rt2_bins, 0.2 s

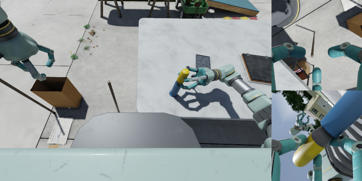R 438 -231 908, -19 98 4, -97 -18 -15, 43, tips 0 -30 146, 24 20 145, -23 16 145. L 384 346 1030, 0 0 -100, 0 100 0, 44, tips 0 30 133, 26 -15 132, -26 -15 133. Base. Head 0 59. Camera 93 0 1372, 52 0 -85, 0 -100 0

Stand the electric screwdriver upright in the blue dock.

0 128 128 128 128 128 128 172 128 126 128 130 129 128 126 129 127 128 128 128 128 128 128 176 128 128 128 128 128 128 128 128 128 128 128 128 128 128
